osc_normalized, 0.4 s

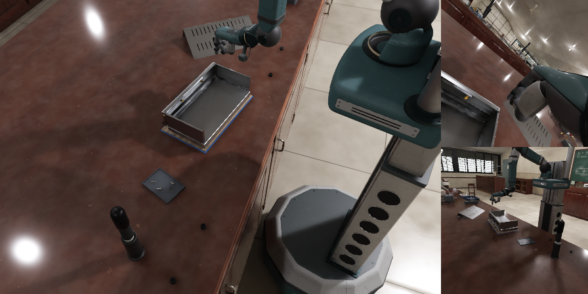R 597 -44 170, 43 -5 -90, 90 -10 43, 0, tips 21 44 80, 18 47 124, 6 43 74. Base. Camera 13 847 944, 34 -53 -78, -84 -53 -1

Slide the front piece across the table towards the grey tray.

[0.001, -0.004, -0.158, 0.000, 0.000, 0.000, 1.00, 0.000, 0.000, 0.000, 0.000, 0.000, 0.000, 0.000, 0.000, 0.000, 0.000, 0.000, 0.000]
